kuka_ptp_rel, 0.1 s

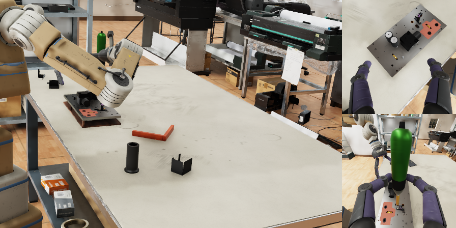R joints 40 47 -30 111 -47 6 153, 467 -123 1026, 40 88 -26, 91 -42 0, 27, tips 0 -22 145, 0 22 146. L joints 81 30 -83 88 -58 -3 168, 489 88 887, 22 -51 -83, -92 -40 0, 126, tips 0 74 146, 0 -74 147. Torso joints 474. Base. Camera -827 -1481 1457, 75 58 -33, 63 -77 8

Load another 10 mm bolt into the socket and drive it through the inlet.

R: PTP_REL {A1 0.55, A2 -1.10, A3 -0.38, A4 -0.45, A5 0.25, A6 -1.89, A7 0.23}
R: GRIP(12.0)
L: PTP_REL {A1 -1.85, A2 1.48, A3 0.82, A4 2.64, A5 2.76, A6 -2.22, A7 0.41}
L: GRIP(107.2)
L: SET_thumb({thumb_x 0.0, thumb_y -2.8, thumb_z 0.1})
L: SET_index({index_x 0.0, index_y 2.4, index_z 0.1})
